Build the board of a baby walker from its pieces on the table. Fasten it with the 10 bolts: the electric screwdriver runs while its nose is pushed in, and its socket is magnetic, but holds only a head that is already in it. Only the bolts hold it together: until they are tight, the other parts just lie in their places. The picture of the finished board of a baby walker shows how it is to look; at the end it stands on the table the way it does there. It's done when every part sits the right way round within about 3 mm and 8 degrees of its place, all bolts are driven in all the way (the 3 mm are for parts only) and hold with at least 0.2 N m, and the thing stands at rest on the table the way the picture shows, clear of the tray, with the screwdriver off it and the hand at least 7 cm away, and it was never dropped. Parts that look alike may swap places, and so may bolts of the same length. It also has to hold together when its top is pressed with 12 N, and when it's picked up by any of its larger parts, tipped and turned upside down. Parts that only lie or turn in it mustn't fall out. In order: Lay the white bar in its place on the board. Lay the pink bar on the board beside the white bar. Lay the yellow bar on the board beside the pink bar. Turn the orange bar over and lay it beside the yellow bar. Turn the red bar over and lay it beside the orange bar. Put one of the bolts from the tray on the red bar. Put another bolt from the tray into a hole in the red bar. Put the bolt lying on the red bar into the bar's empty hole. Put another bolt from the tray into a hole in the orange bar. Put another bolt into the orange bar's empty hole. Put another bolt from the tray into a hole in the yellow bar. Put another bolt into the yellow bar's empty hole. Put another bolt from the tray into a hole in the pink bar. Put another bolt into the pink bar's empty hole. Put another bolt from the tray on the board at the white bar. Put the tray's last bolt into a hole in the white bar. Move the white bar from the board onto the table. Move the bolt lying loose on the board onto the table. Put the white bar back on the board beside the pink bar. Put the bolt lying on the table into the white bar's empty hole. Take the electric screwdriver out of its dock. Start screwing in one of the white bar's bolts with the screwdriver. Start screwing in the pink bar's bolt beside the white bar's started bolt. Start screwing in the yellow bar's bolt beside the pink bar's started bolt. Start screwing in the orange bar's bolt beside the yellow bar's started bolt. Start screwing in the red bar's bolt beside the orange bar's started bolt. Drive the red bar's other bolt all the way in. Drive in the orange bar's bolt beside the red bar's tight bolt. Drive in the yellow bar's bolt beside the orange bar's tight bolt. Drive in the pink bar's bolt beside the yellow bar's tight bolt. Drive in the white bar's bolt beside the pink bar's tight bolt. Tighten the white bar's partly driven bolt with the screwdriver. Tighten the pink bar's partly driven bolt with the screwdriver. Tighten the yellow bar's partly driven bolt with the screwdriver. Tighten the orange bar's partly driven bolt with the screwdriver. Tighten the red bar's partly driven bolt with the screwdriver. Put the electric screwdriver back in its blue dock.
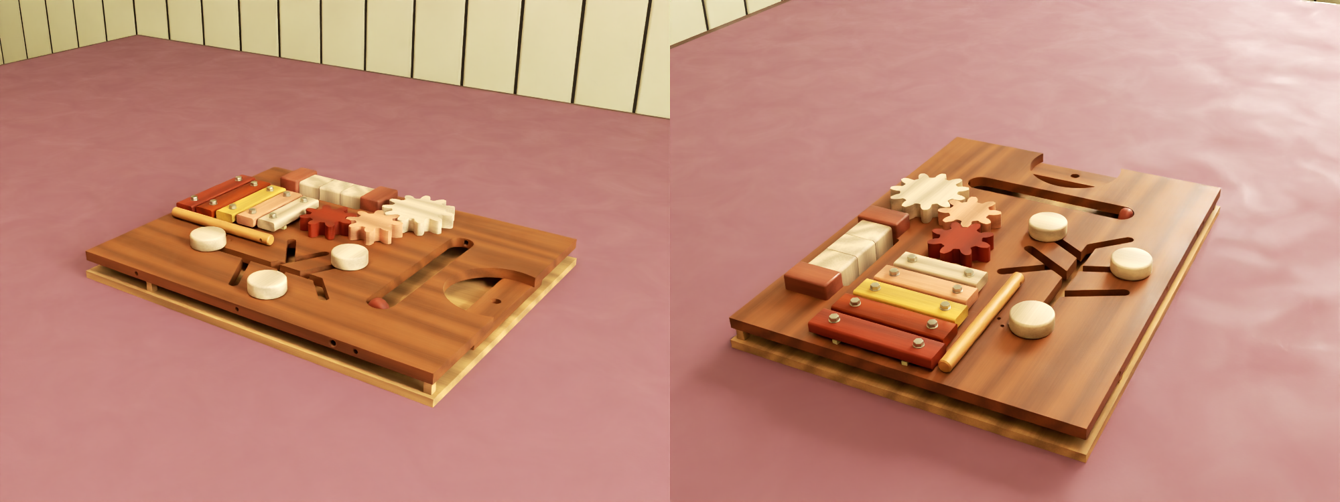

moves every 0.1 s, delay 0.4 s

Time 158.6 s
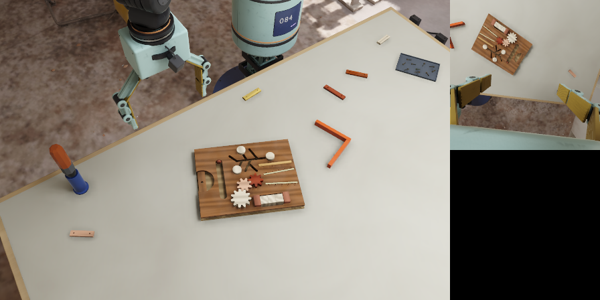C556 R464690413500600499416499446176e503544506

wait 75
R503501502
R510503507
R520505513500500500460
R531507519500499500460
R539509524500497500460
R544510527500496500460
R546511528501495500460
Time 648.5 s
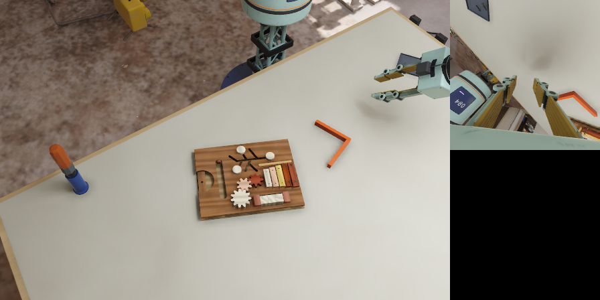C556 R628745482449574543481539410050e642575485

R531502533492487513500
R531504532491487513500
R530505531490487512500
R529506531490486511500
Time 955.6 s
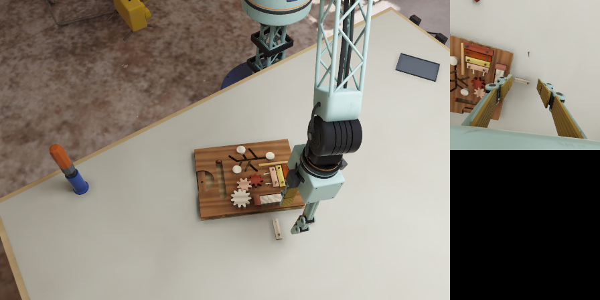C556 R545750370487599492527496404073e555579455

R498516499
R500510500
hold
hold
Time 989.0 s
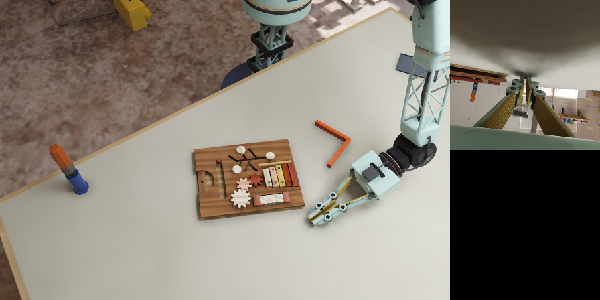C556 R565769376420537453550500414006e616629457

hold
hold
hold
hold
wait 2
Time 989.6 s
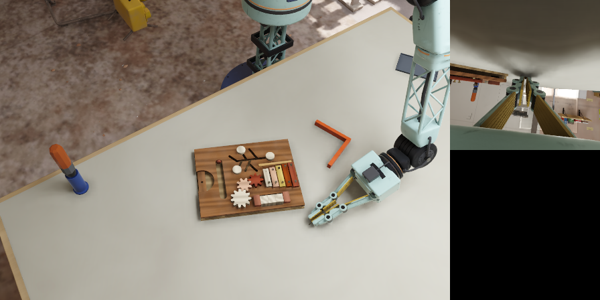C556 R565769376419536454550500413005e616630457

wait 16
R500497500
R500489499
R498479500503500498500
R495470503507500494500
R492467506512501490500
R490470509515501488500
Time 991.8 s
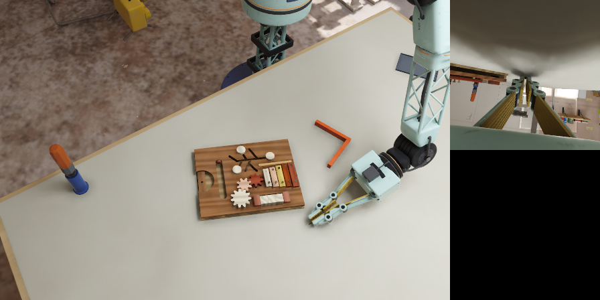C556 R565769376420536453550500414006e616629457

R487477511516501487500
R485483514516500486500
R484485516516500485500
R483487517516499485500
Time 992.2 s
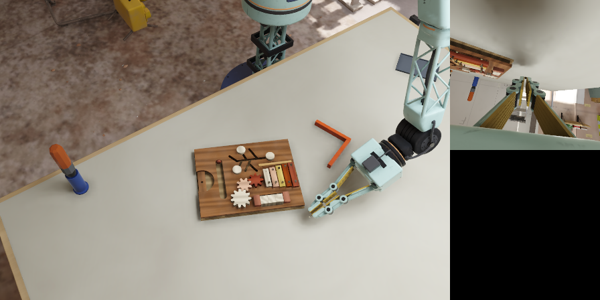C556 R563757377424547456552504415006e612612457

R482489517516499485500
R481492517515498485500
R481494517515498485500
R480497517514498485500
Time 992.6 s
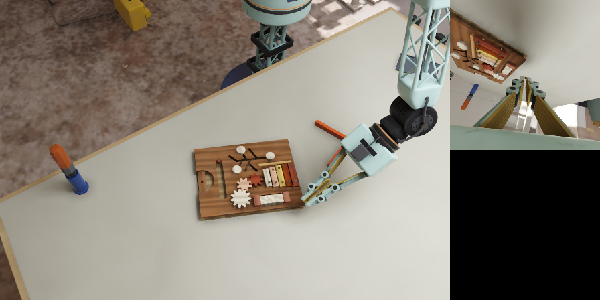C556 R558750383435568466555512417006e600588459

R482498515513498486500
R484499514512498486500
R485499514511498487500
R486499513510497487500
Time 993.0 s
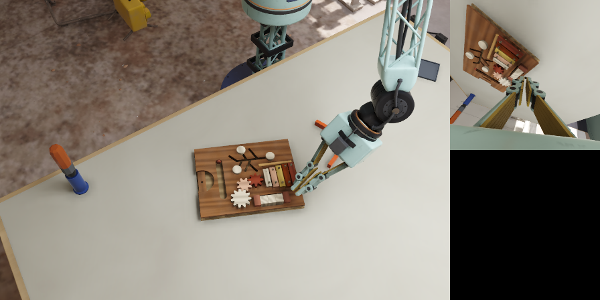C556 R551746390450584478561516422006e584572460

R486500512509497488500
R486501512509498488500
R486502512509498488500
R485502512509497488500
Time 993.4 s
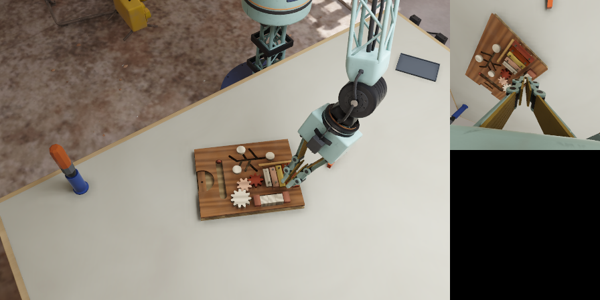C556 R544745396466593490567516427006e569565461

R485504513509497487500
R485505514509497486500
R484507514509497485500
R483510515509497485500
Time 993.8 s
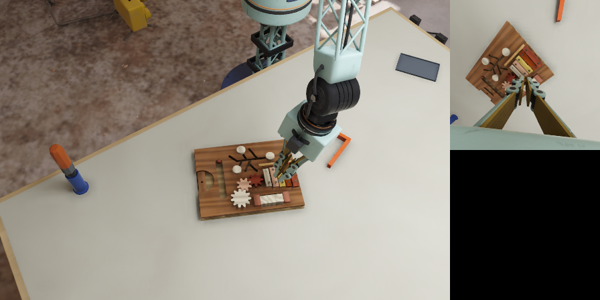C556 R538745401480598499572514432006e556562462

R485516514508497486500
R489521510505498490500
R494523505502499494500
R498518502
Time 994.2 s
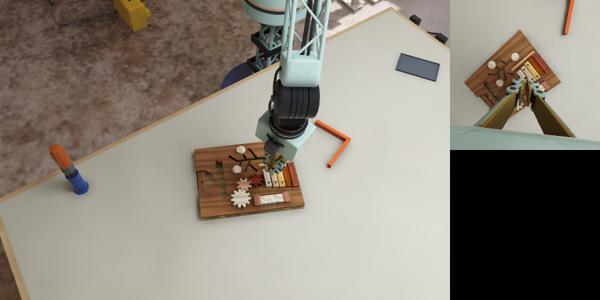C556 R532747406497599511577509437006e542564461

R500510500
R500504499
hold
R500500500
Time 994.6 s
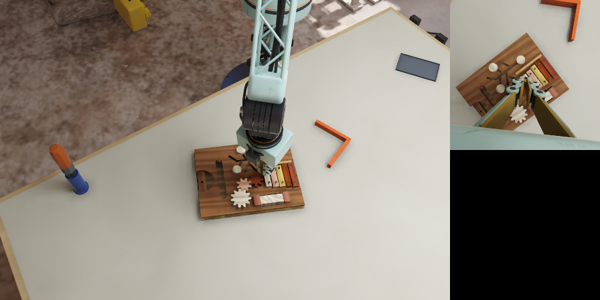C556 R527756410509598517580504440006e531573458

hold
hold
hold
hold
hold
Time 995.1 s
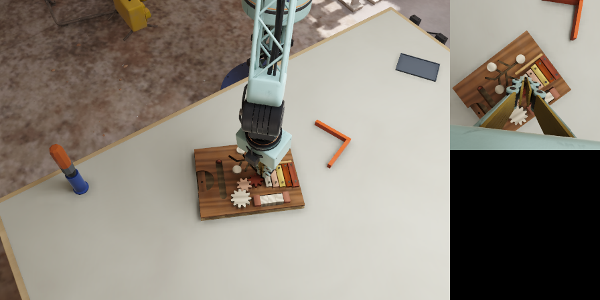C556 R527757410508598517580503440006e530575458

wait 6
R500501500501500501500
R500502500
hold
R500502501
hold
R500502500
R500501500
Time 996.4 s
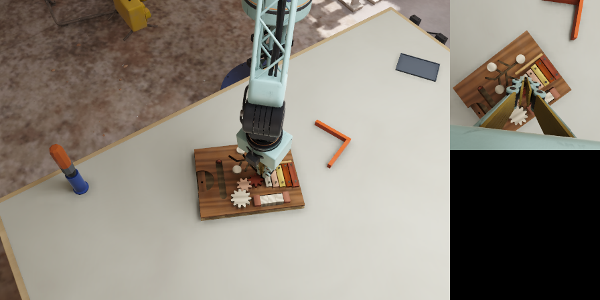C556 R527758410508598517580504440006e531576457

R500502500
hold
R500501500
hold
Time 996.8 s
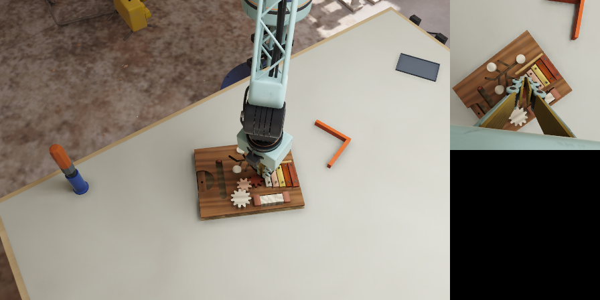C556 R527758410508598517580505440006e531576457

R500501500
hold
R500501500
R500501500
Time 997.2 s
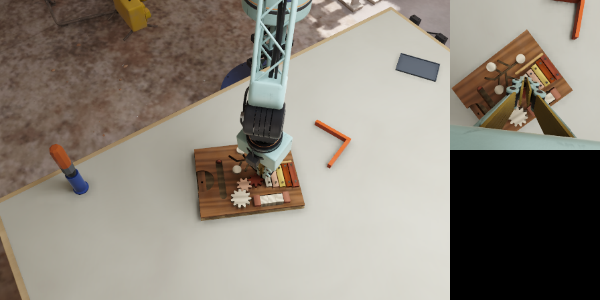C556 R527759410508598517580505440006e531577457

hold
R500501500
hold
hold
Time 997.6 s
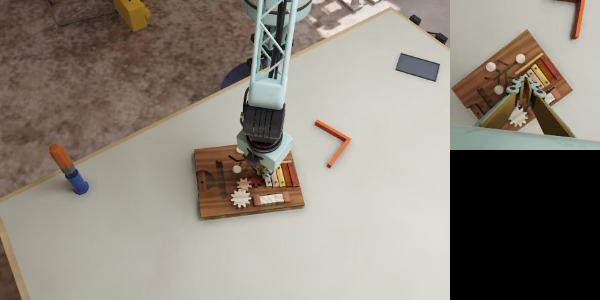C556 R527759410508598518580505440006e531577457

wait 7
R500501500
hold
hold
R500500500500500500514
R500500500500500500505
hold
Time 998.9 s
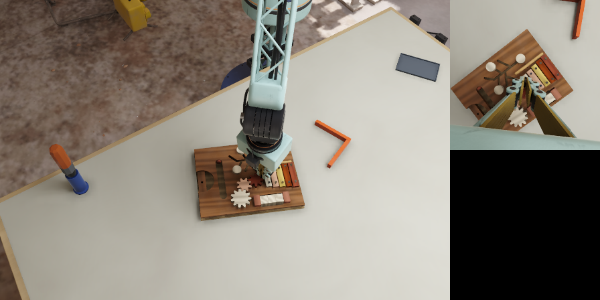C556 R527760410508598518580505440006e531578457

hold
hold
hold
hold
hold
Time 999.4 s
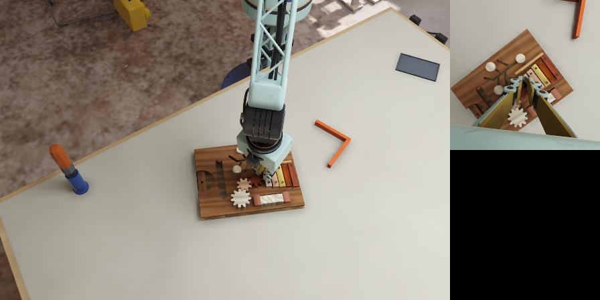C556 R527760410508598518580505440015e531578457

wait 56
R500496500
R500487500
R495476499500501500540
R486465496500502501540
R474461491500504501540
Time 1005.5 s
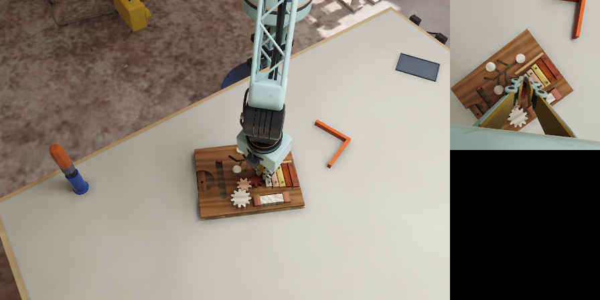C556 R527760410508598518580505440011e531578457

R464464488500507501540
R456471485500510502537
R453477484500512503500
R451479483499513503500
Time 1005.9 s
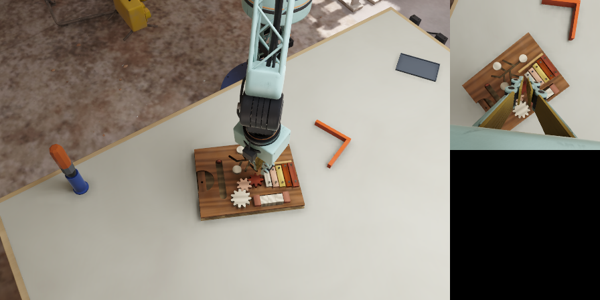C556 R525751409507598517579505439011e530571460

R450482483499513503500
R449485483499513504500
R449488483498514504500
R449489486498513504500
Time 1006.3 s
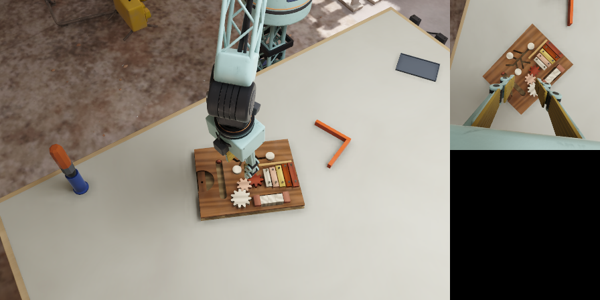C556 R506737403507599515568506427062e520565464

R446490491498513504500
R445491493498513504500
R444490496497513503500
R444487497497513503500
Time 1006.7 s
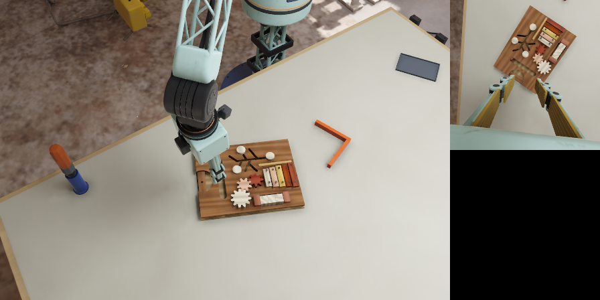C556 R486731396506599512553507415062e509567466

R444486498497513503500
R445487499498513503500
R445488502498514503500
R445488504498514503500
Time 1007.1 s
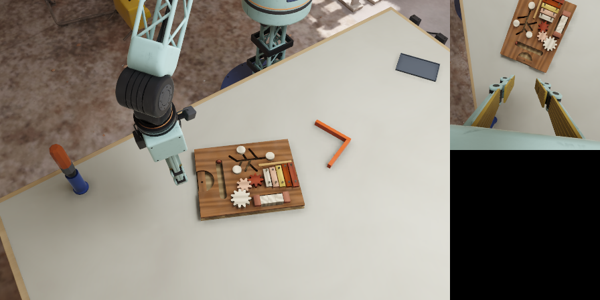C556 R463726393505599509536506407062e497569470

R446489505497513503500
R446489506497513503500
R447490508498513503500
R447489509498513503500
